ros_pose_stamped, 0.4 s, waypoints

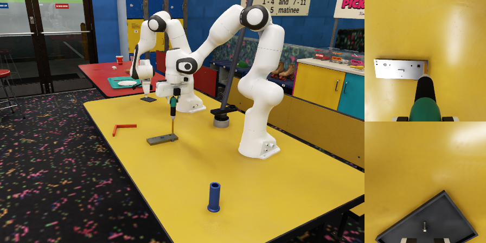R 238 -690 40, 0 0 -100, -28 -96 0, 17. L 347 6 217, 2 -1 -100, -100 -1 -2, 34. Camera 1015 1326 711, -45 -81 -39, -88 48 1
right_pose: {position: {x: 0.2377, y: -0.6900, z: 0.0400}, orientation: {x: -0.990, y: 0.140, z: -0.001, w: 0.002}}
right_gripper: {position: 0.0168}
left_pose: {position: {x: 0.3471, y: 0.0063, z: 0.2167}, orientation: {x: -0.711, y: 0.703, z: -0.007, w: 0.003}}
left_gripper: {position: 0.0342}

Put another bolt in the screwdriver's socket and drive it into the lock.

left_pose: {position: {x: 0.3467, y: 0.0065, z: 0.2129}, orientation: {x: -0.711, y: 0.703, z: -0.011, w: 0.004}}
left_gripper: {position: 0.0003}
